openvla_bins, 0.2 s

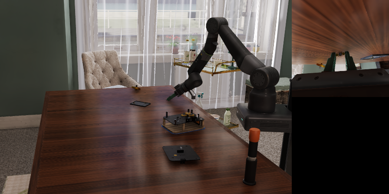R 162 9 2262, -73 53 42, -34 25 -91, 24. Base. Camera 1403, 1 -96 -27

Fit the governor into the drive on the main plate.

128 127 127 128 128 128 33 128 128 128
